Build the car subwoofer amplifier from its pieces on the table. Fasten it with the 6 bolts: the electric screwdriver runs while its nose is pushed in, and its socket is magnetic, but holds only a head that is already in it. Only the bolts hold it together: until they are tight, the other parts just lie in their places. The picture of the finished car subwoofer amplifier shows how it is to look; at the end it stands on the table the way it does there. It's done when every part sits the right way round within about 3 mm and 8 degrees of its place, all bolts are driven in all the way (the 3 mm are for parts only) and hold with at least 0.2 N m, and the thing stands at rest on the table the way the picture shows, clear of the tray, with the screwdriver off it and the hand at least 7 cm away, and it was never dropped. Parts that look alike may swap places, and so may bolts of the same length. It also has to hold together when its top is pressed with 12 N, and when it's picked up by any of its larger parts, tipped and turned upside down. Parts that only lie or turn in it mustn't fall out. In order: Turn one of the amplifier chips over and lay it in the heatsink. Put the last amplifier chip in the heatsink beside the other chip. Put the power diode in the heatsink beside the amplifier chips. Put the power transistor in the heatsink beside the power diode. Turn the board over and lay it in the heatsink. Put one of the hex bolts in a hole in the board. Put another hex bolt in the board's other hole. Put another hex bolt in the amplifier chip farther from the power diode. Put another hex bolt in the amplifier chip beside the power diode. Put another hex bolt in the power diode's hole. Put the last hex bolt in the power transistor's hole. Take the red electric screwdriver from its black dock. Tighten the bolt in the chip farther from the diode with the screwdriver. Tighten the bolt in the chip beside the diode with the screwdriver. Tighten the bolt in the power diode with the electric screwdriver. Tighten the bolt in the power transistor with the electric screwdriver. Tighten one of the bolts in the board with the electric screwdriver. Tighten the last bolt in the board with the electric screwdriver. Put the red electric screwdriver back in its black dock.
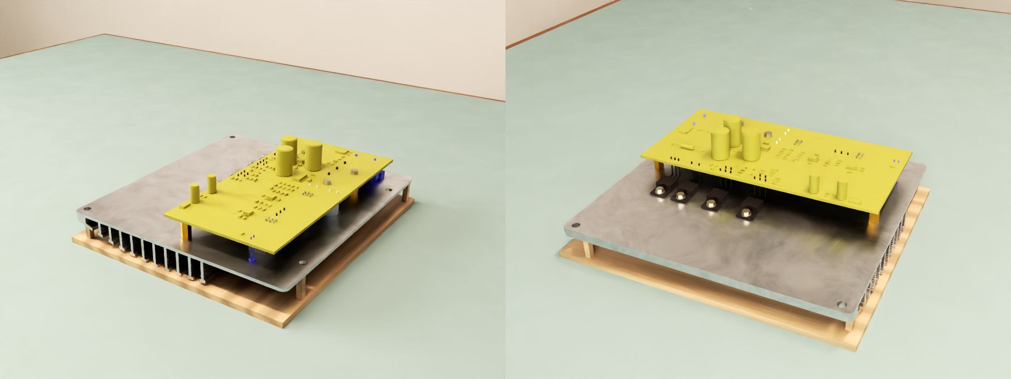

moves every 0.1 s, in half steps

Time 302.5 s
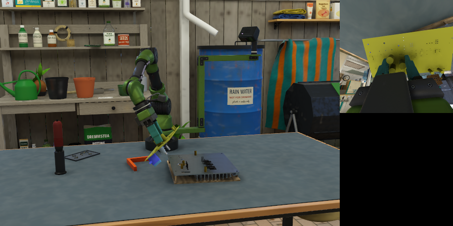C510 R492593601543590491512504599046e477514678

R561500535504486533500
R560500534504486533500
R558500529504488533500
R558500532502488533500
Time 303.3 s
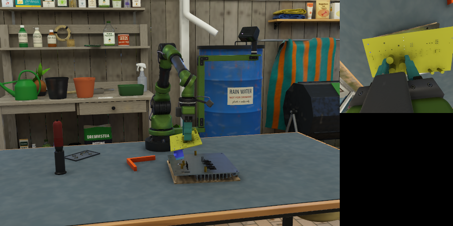C510 R517595615494600498492501600046e498510685

R533522515499488527500
R521532510499492521500
R514536506499494516500
R506536503500496508500
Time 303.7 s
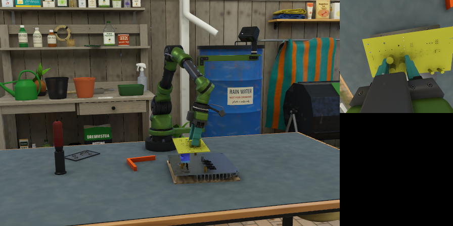C510 R522602617478597496485501599046e505512683

R500530503501498504500
R499524501
R500514500
R500506500
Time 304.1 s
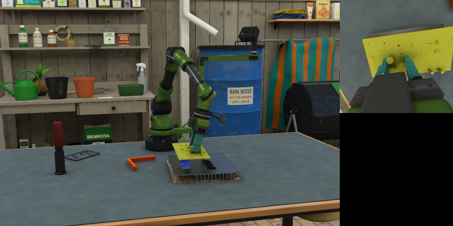C510 R522607618476597496484500599046e506514681

hold
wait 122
R500500500
R503502500
R503508500
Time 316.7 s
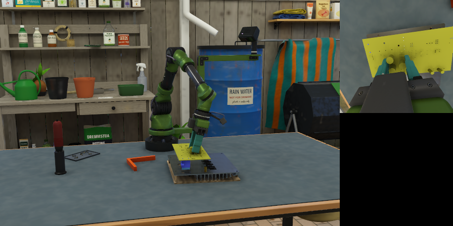C510 R522608618476597496484500599046e506514681

R501512499500500503500
R499514499
R500512500
R500512500
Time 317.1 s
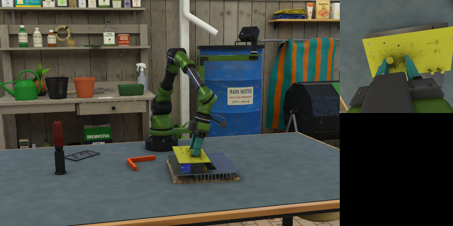C510 R522611617475597496484500599046e507515680

R501512501500500500500
R500508503
R499504501
R500502500
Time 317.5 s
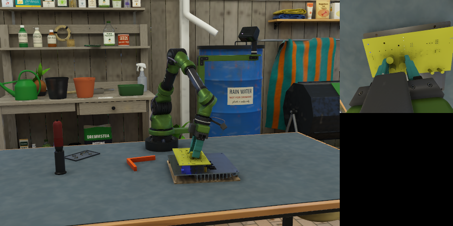C510 R522613618476597496484500599046e507516679

R503500500
hold
R500500503
R499500504
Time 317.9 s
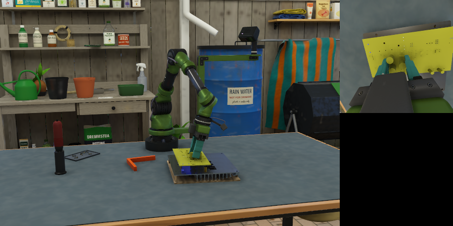C510 R523613618475597496484500599046e508516679

R497500503
R497500500
R497500497
R500500497
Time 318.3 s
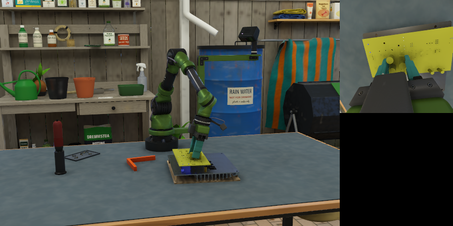C510 R522613618476597496484500599046e507516679

R503500497
hold
R503500500
R501500501
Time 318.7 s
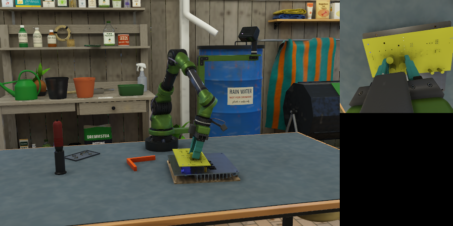C510 R523614617475597497484499599046e508516678

R499498504
R497498503
R497500500
R496500499
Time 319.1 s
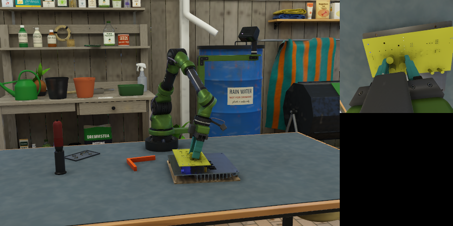C510 R522614618476597495484501599046e507516679

hold
hold
hold
R497500500
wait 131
R497500500
hold
R497502500
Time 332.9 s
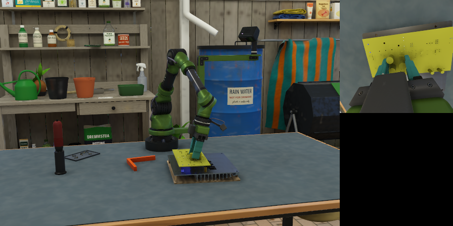C510 R522614618476597496484500599046e507516679

hold
R497500500500500503500
hold
hold
R499500501500500503500
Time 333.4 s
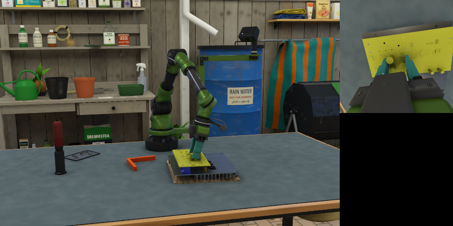C510 R522614618476597496484500599046e508516679

hold
R499500501500500506500
R497500500
R497500500
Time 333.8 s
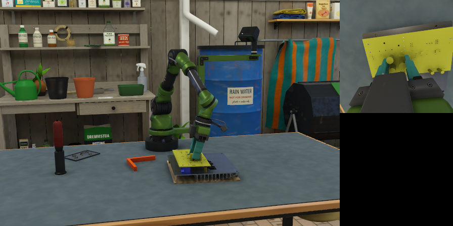C510 R522614618474596495484500599046e508516679

hold
hold
hold
hold
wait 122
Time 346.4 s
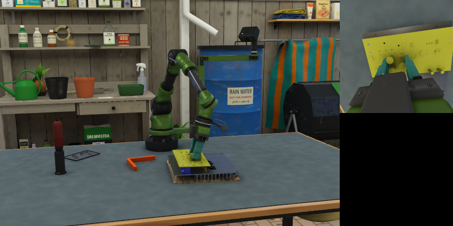C510 R522614618474596495484500599046e508516678

R499498501500500500500
hold
R499496501
hold
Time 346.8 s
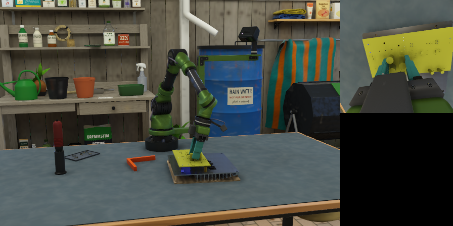C510 R522614618475597495484501599046e508516679

R500494500501500499500
hold
R501496499
R501496499
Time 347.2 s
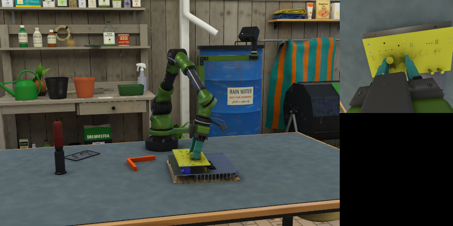C510 R522614617475597496484500599046e508516679

R501496501
hold
hold
R500498500
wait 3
R500500500
hold
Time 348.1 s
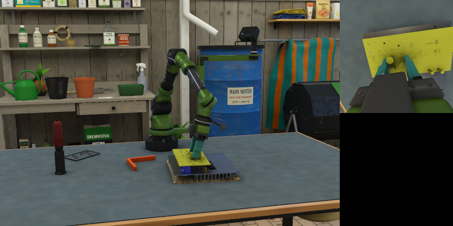C510 R522614618475597496484500599046e508516679

R497502500
hold
R497500500
R497500500
R497502500
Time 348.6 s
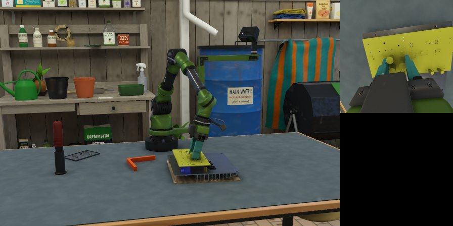C510 R522614618476597496484501599046e507516679

R497504500
hold
R496500501500500503500
R497502500
R497502500501500504500
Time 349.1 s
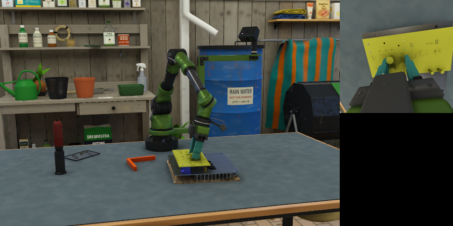C510 R522614618476597495484501599046e508516679

hold
R494502500500500503500
R494502500500500503500
R497500500
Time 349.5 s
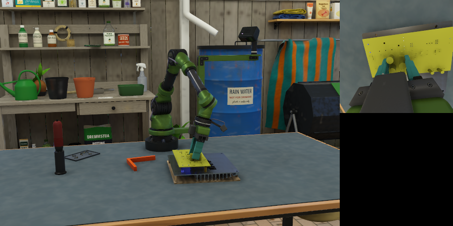C510 R522615618475597496484500599046e508516678

hold
R496500499500500503500
hold
hold
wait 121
